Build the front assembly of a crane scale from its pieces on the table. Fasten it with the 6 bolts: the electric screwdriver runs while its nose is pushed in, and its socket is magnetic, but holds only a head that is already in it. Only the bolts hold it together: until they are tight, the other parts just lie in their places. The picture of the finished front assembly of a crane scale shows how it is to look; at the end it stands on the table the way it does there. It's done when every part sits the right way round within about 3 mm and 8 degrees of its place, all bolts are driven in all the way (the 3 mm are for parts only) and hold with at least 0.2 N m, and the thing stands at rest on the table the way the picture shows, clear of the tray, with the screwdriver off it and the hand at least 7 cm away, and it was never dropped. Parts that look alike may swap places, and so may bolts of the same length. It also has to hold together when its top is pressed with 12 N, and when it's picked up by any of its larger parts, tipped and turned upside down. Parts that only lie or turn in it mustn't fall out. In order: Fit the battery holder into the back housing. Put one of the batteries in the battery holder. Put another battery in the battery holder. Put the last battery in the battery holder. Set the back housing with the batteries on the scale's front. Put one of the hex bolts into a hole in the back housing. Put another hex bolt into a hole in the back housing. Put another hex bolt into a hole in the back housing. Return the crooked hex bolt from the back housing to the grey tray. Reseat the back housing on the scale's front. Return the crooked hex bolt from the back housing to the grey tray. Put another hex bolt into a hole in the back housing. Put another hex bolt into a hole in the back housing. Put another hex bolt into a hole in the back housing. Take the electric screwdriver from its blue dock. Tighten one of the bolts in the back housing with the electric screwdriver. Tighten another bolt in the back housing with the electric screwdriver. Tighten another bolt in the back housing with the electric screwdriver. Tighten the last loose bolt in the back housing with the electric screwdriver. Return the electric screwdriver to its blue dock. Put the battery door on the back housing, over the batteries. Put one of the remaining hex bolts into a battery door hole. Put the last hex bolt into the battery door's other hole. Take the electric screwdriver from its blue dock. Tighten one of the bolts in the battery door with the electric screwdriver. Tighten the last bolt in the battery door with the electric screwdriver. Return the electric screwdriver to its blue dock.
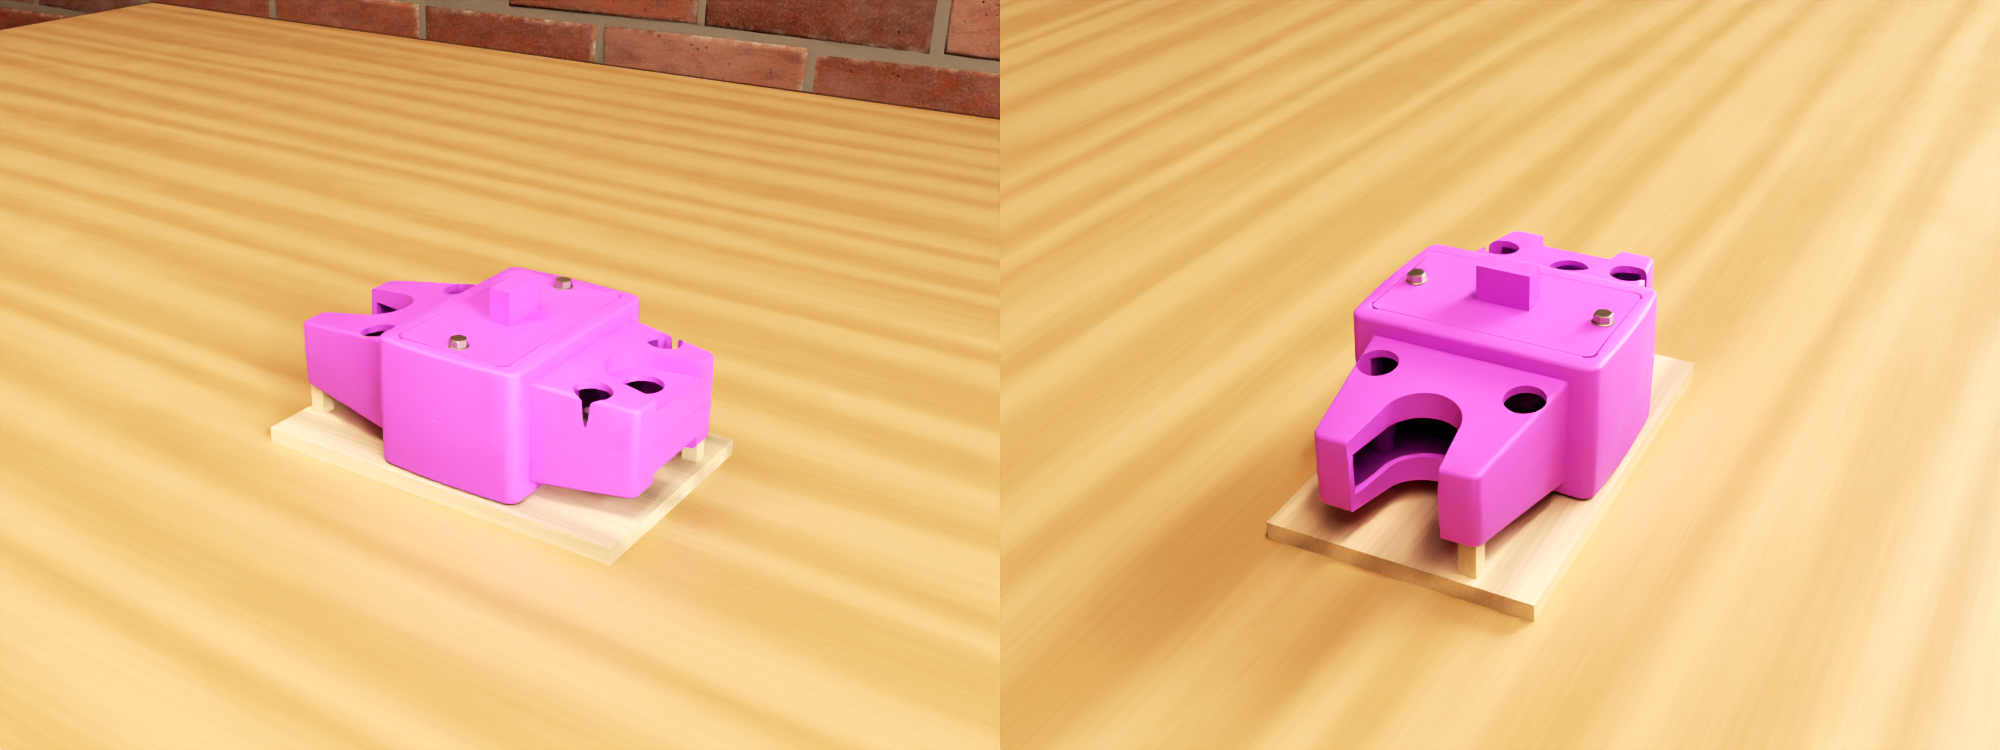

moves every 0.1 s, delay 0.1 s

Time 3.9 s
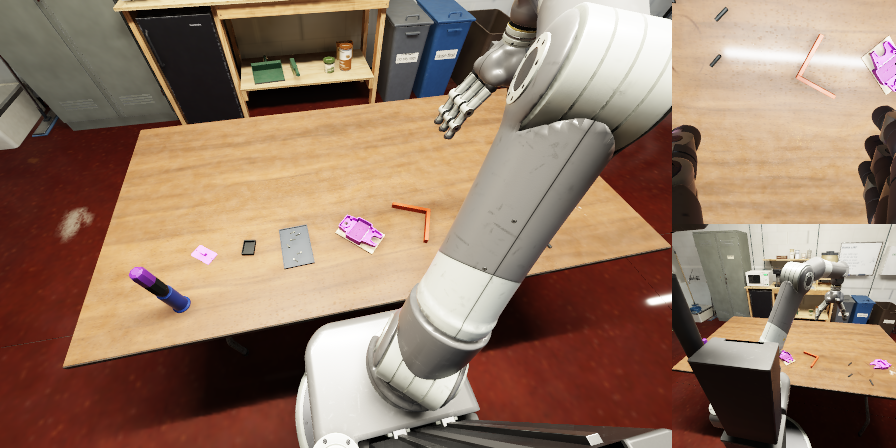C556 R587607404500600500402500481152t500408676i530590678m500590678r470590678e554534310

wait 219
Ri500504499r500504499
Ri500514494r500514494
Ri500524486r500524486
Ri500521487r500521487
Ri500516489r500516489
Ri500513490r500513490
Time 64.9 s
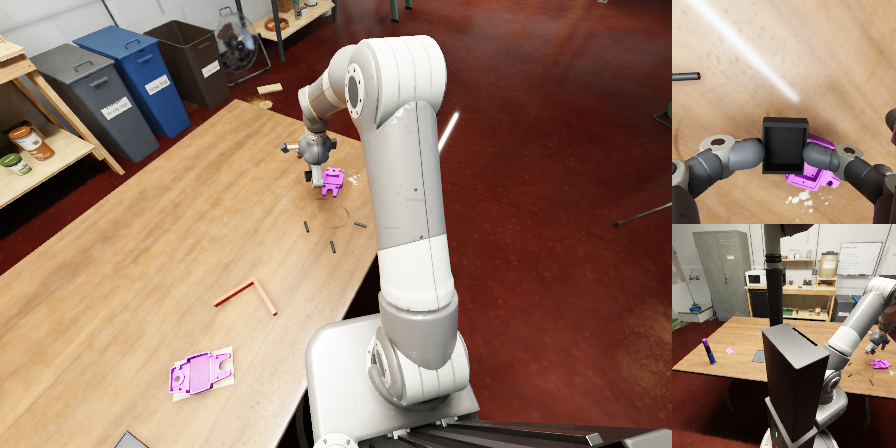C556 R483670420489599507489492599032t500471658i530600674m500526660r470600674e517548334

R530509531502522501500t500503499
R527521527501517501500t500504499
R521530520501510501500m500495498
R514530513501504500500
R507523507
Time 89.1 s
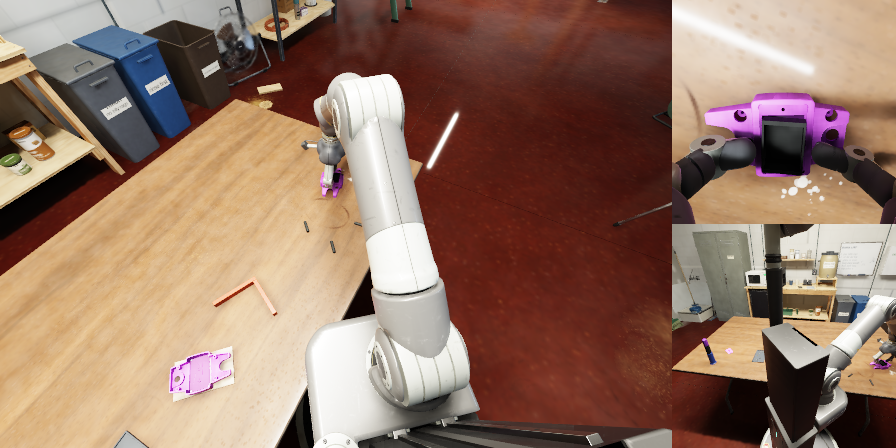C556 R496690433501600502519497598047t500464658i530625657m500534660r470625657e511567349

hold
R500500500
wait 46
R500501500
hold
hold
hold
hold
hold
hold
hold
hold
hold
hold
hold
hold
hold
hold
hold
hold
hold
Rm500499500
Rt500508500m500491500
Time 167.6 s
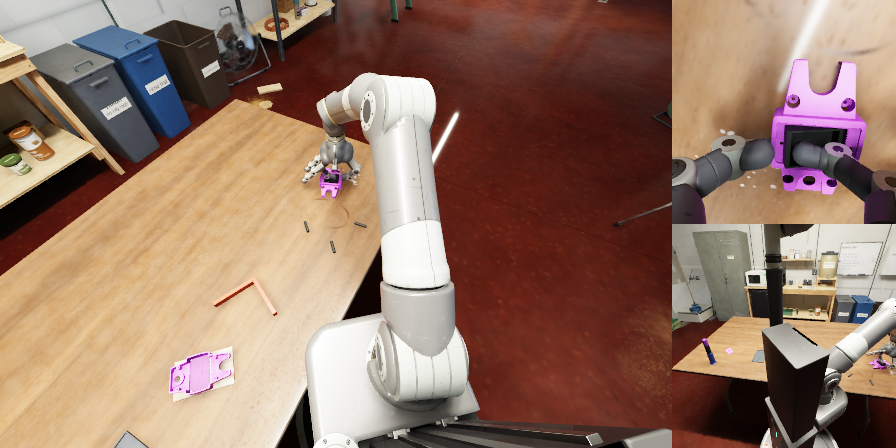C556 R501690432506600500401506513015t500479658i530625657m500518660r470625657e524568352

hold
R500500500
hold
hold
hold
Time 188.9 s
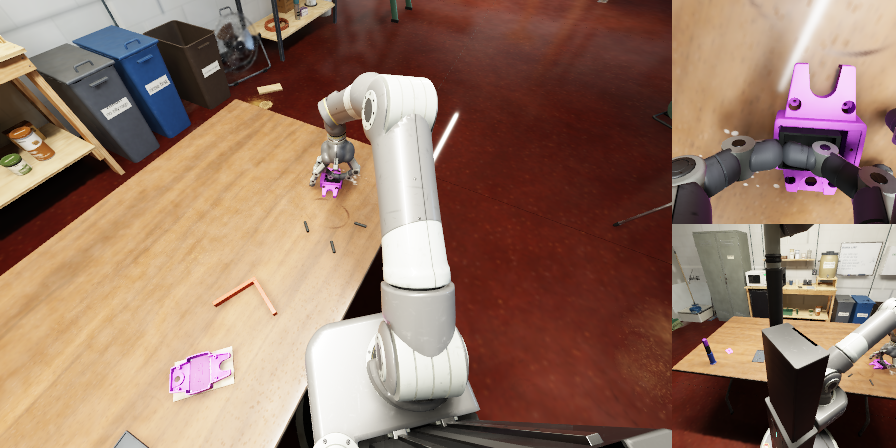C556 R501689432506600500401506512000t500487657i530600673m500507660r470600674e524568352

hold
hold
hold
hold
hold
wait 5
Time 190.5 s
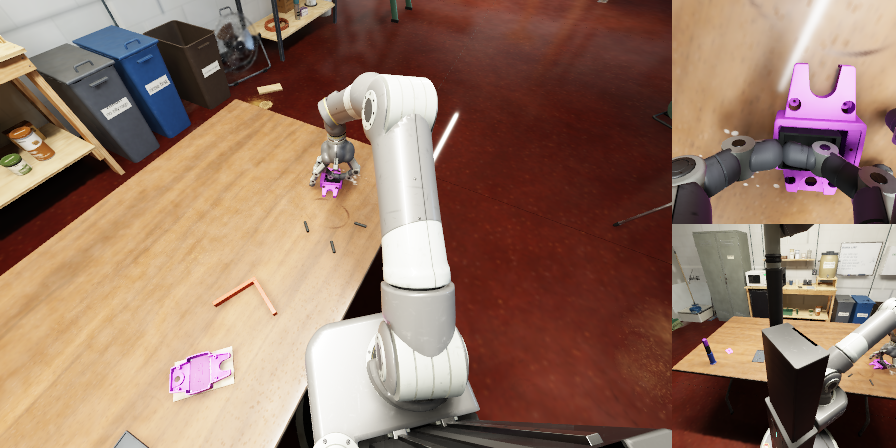C556 R501689432506600500401506512000t500487657i530600673m500507660r470600674e524568352

hold
hold
hold
hold
hold
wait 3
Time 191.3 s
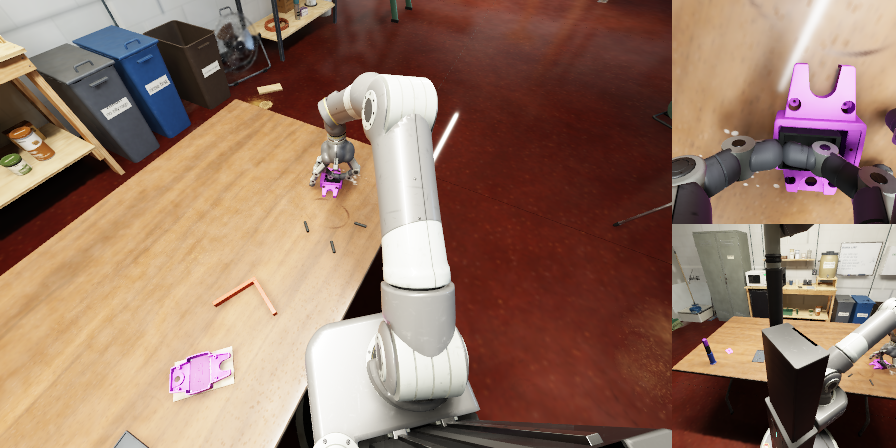C556 R501689432506600500401506512000t500487657i530600673m500507660r470600674e524568352

hold
hold
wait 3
R500500501
hold
R500500500
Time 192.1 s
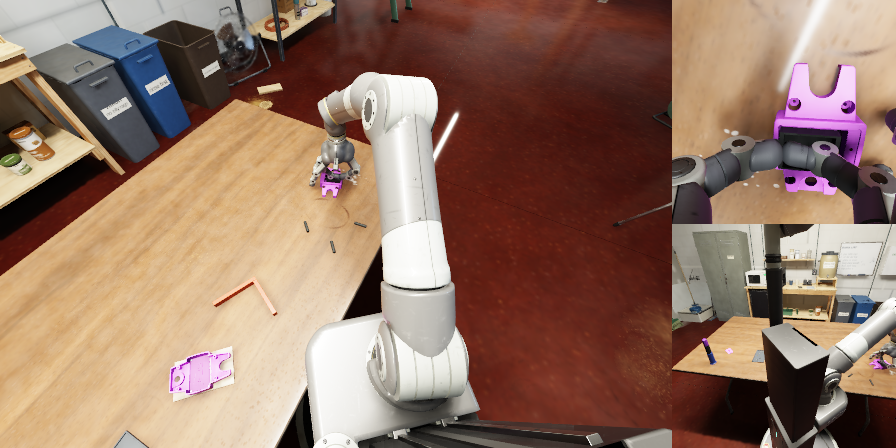C556 R501689432506600500401506512000t500487658i530600673m500507660r470600674e524568352

hold
hold
hold
hold
hold
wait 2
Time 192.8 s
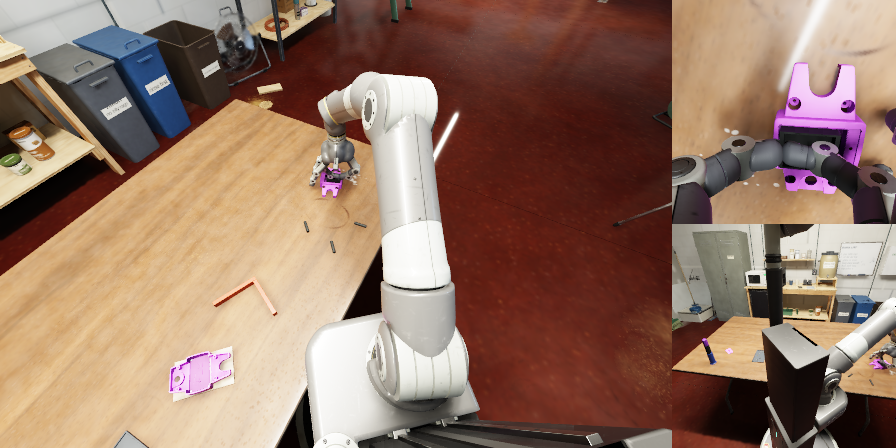C556 R501689432506600500401506512000t500487658i530600673m500507660r470600674e524568351

hold
hold
hold
hold
hold
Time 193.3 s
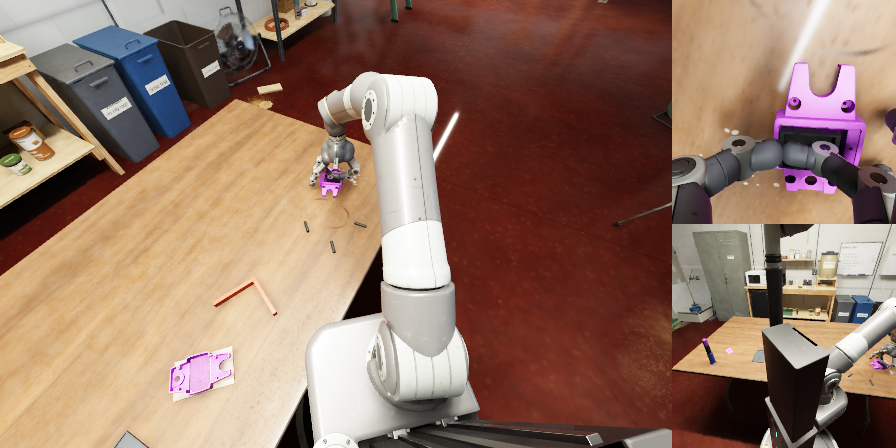C556 R501689432506600500401506512000t500487658i530600673m500507660r470600674e524568351

hold
hold
hold
hold
hold
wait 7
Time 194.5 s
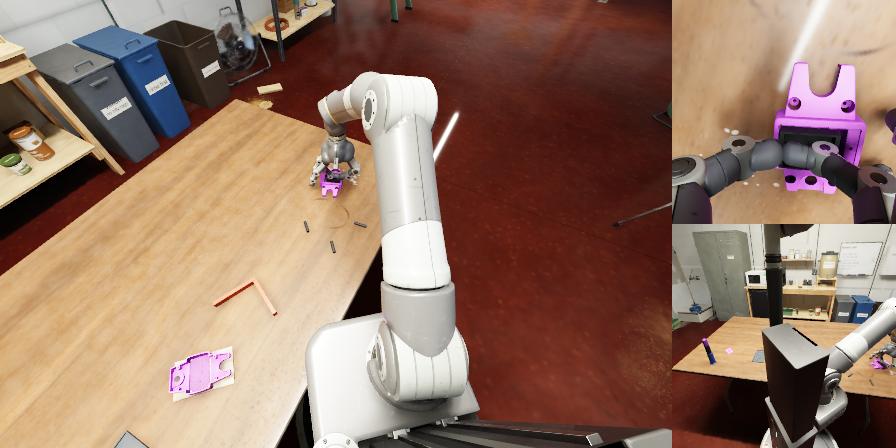C556 R501689432506600500401506512000t500487658i530600673m500507660r470600674e524568351

hold
hold
hold
hold
hold
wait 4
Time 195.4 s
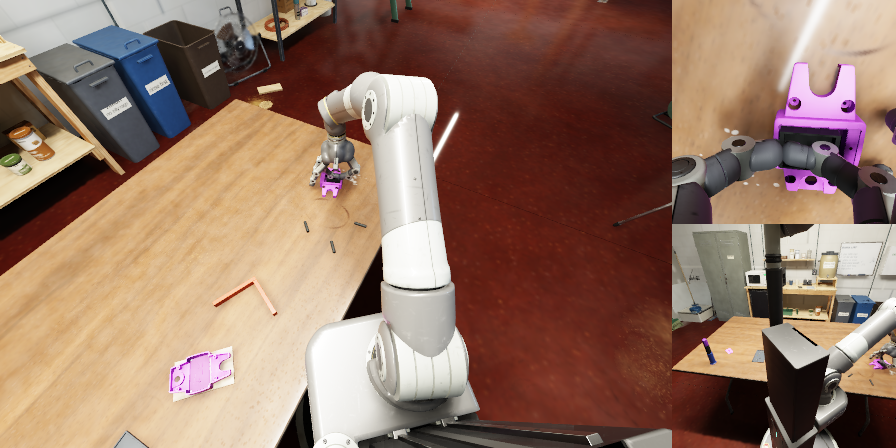C556 R501689432506600500401506512000t500487658i530600673m500507660r470600674e524568351

hold
hold
hold
hold
hold
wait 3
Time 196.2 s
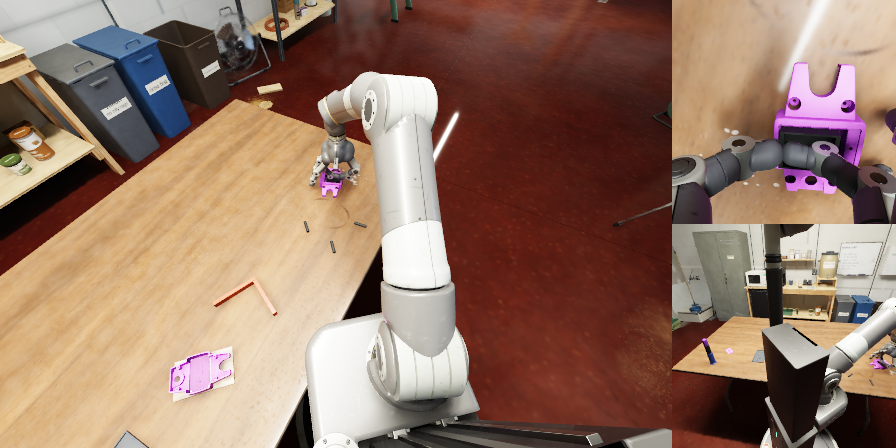C556 R501689432506600500401506512000t500487658i530600673m500507660r470600674e524568351

hold
hold
hold
hold
hold
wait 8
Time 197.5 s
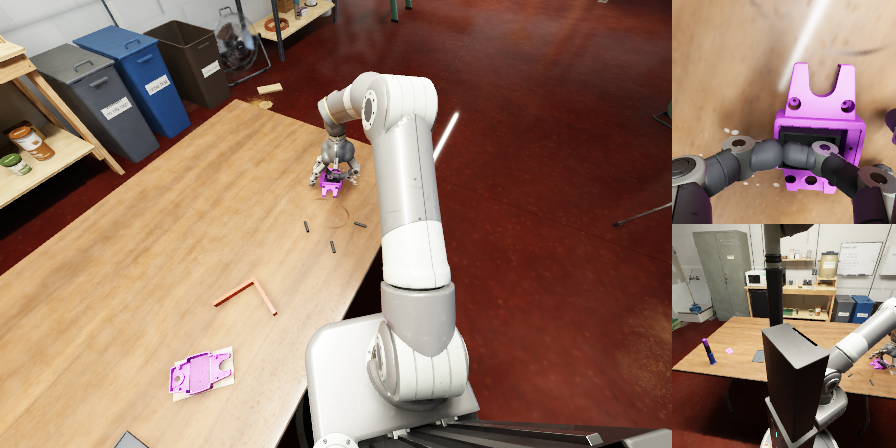C556 R501689432506600500401506512000t500487658i530600673m500507660r470600674e524568351

hold
hold
hold
hold
hold
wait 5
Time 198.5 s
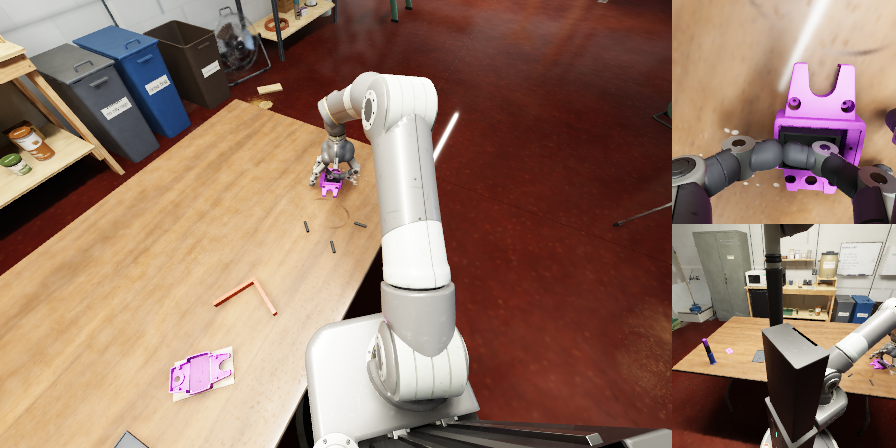C556 R501689432506600500401506512000t500487658i530600673m500507660r470600674e524568351

hold
hold
hold
hold
hold
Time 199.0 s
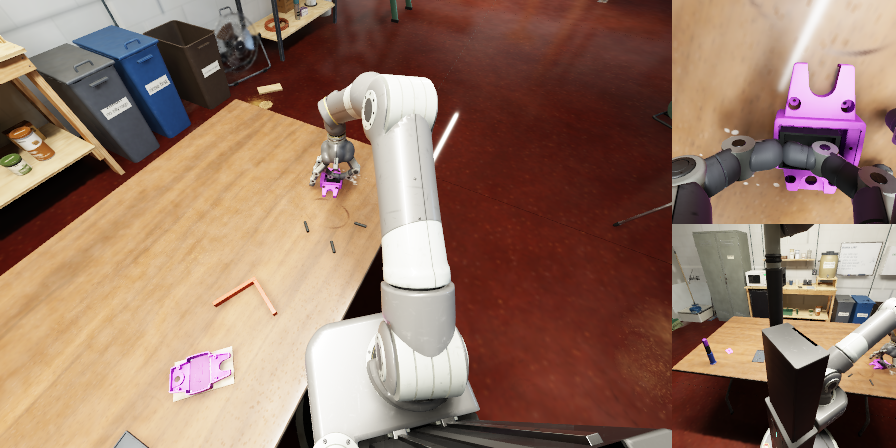C556 R501689432506600500401506512000t500487658i530600673m500507660r470600674e524568351

hold
hold
R500501500500499499500
R498501501
R497500501500499498500
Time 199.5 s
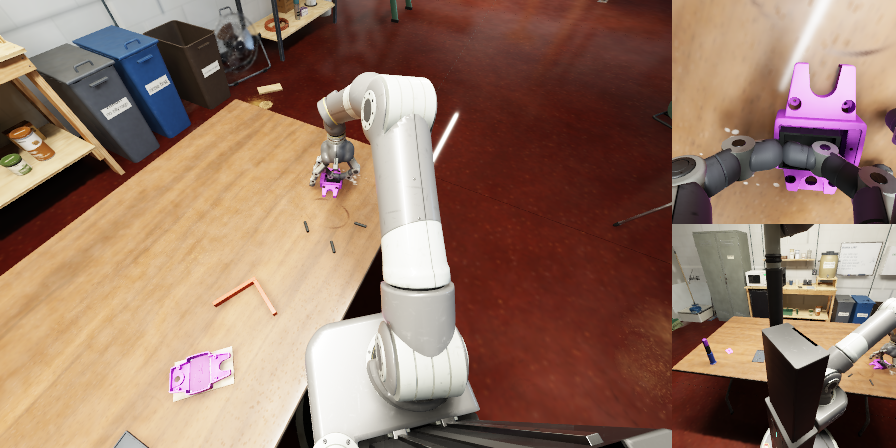C556 R500689432507600500401507511000t500487658i530600673m500507660r470600674e523568352

R498500500500499498500
R498501500499498498500
R498501501
R498501501500499499500
hold
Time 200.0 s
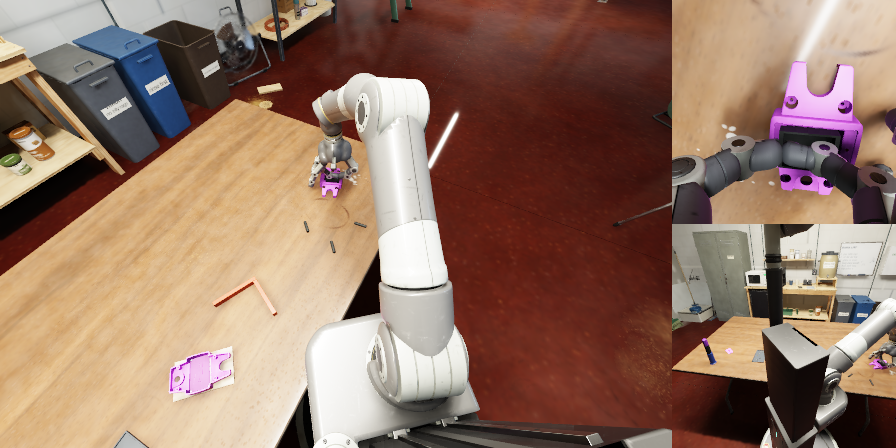C556 R500689433510599499401510509000t500487658i530600673m500507660r470600674e521569352

hold
hold
hold
hold
hold
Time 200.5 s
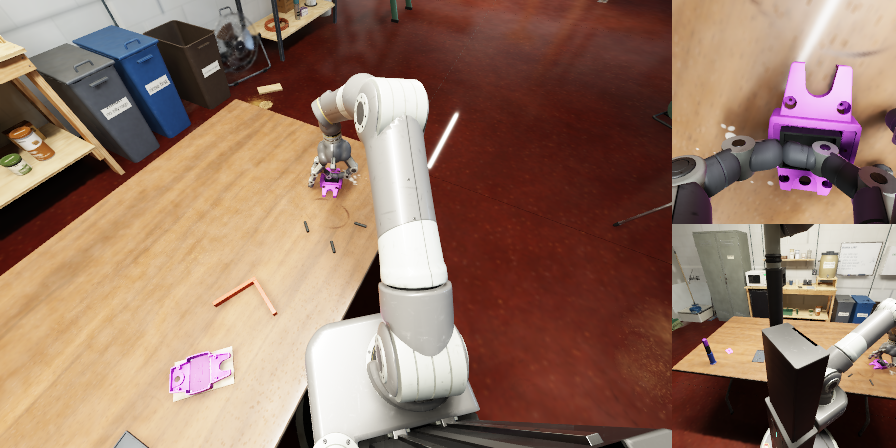C556 R499689433511599499401511509000t500487658i530600673m500507660r470600674e521569352

hold
hold
hold
hold
hold
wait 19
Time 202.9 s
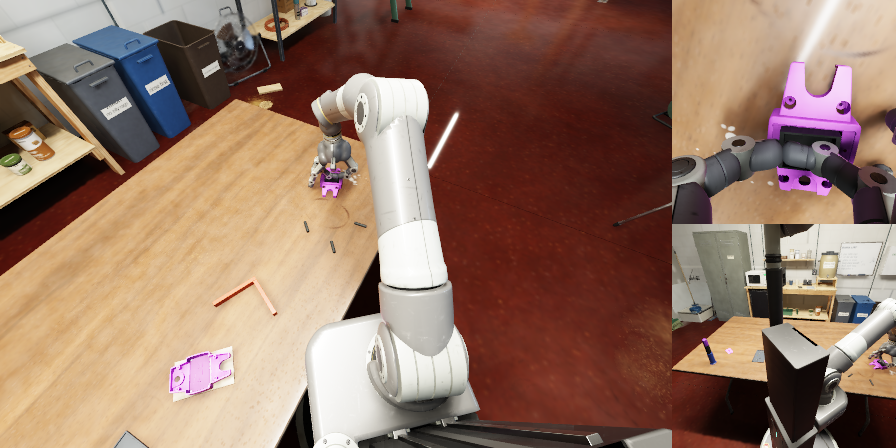C556 R499689433511599499401511509000t500487658i530600673m500507660r470600674e521569352

hold
hold
hold
hold
hold
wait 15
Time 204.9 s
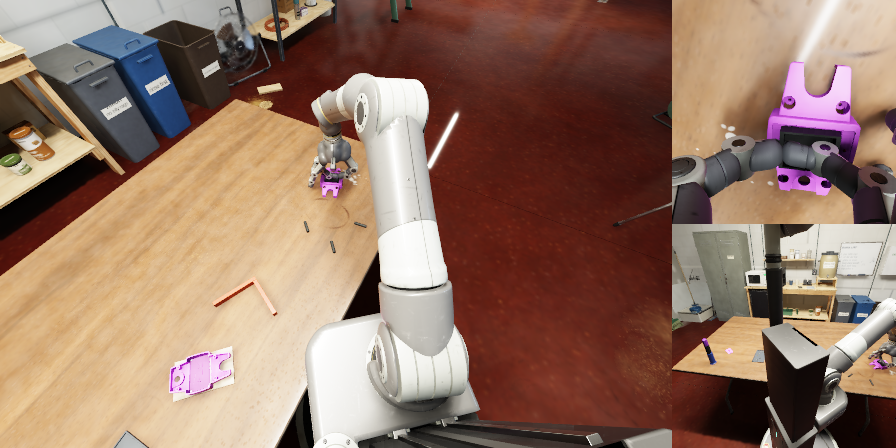C556 R499689433511599499401511509000t500487658i530600673m500507660r470600674e521569352

hold
hold
hold
hold
hold
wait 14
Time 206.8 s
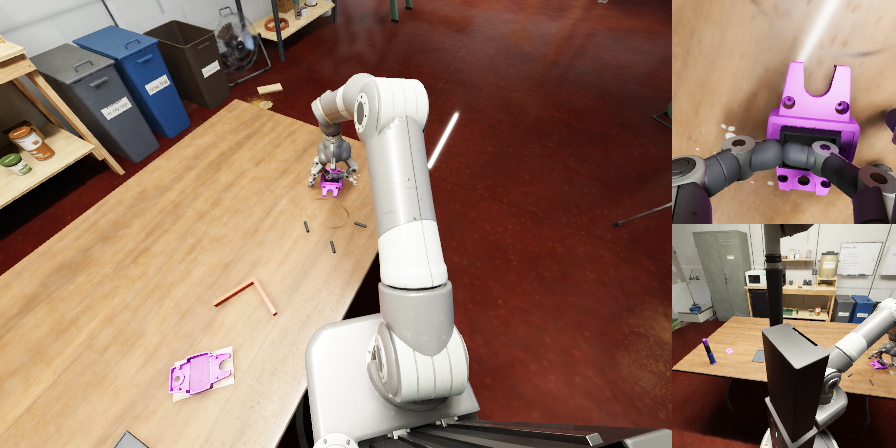C556 R499689433511599499401511509000t500487658i530600673m500507660r470600674e521569352

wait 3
R500501500500500499500
R499501500500500498500
R499501500500500498500
R500501500500500498500
R501501500500500498500
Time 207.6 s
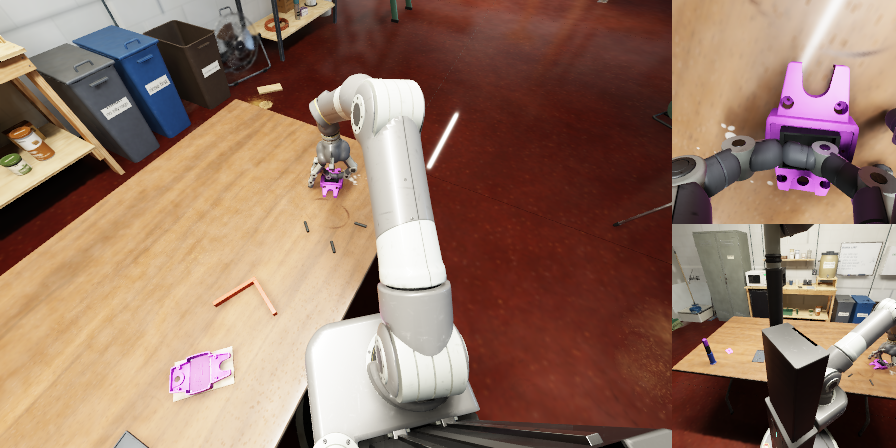C556 R499689433513599499401513509000t500487658i530600673m500507660r470600674e519569352

hold
hold
hold
hold
hold
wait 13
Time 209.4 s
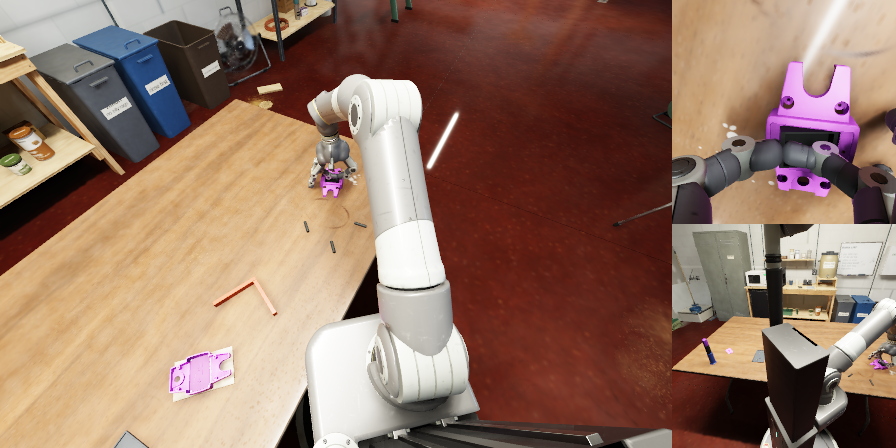C556 R499689433514599500401514509000t500487658i530600673m500507660r470600674e518570352

hold
hold
hold
hold
hold
hold
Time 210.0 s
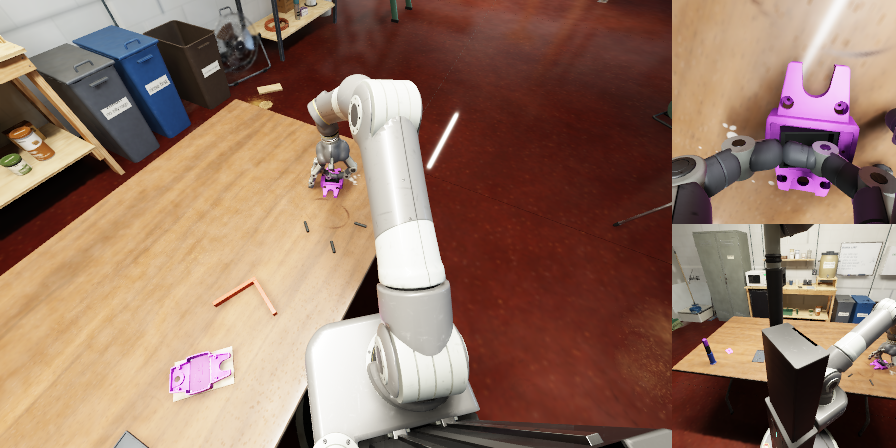C556 R499689433514599500401514509000t500487658i530600673m500508660r470600674e518570352

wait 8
R500501500
hold
hold
hold
hold
hold
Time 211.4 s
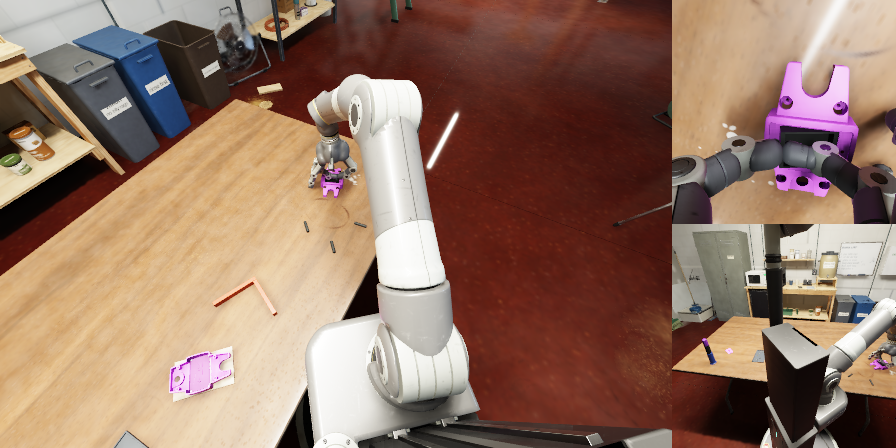C556 R499689433514599500401514509000t500487658i530600673m500508660r470600674e518570352

hold
hold
hold
hold
hold
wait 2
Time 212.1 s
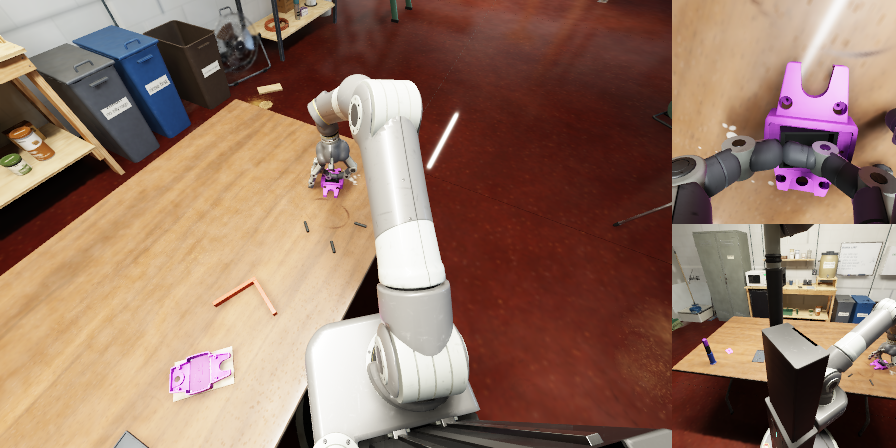C556 R499689433514599500401514509000t500487658i530600673m500507660r470600674e518570352

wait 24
R500501500500500501500
R501501500500500503500
R501501500500500504500
R501501500500501504500
R501501500500501504500
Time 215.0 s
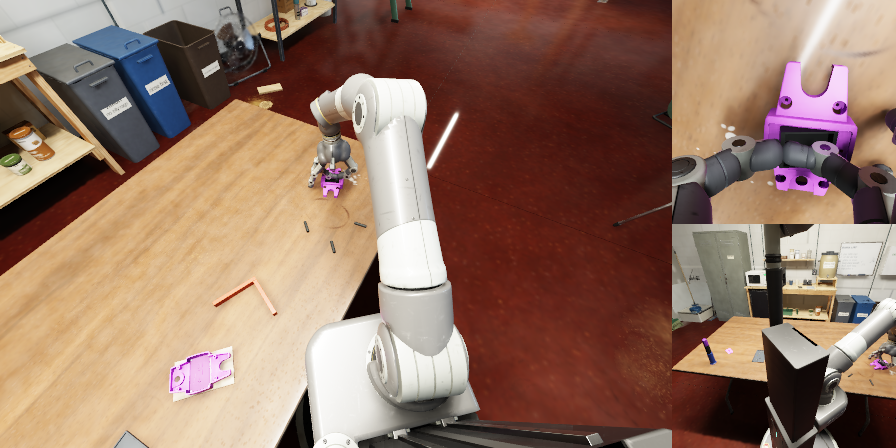C556 R499689433511599500401511509000t500487658i530600673m500507660r470600674e520569352

R501501500500500504500
R501501500500500504500
R501501500501501504500
R501501500501501504500m500495497
R501501500500500504500
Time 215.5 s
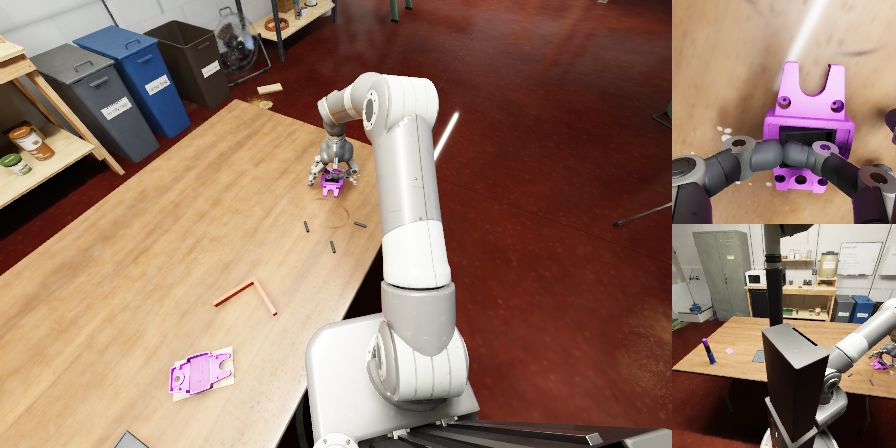C556 R499689433503600500401503510000t500487658i530600673m500507660r470600674e526568352

R501501500500500504500
R501501500500501504500
hold
R500501500500500501500
hold
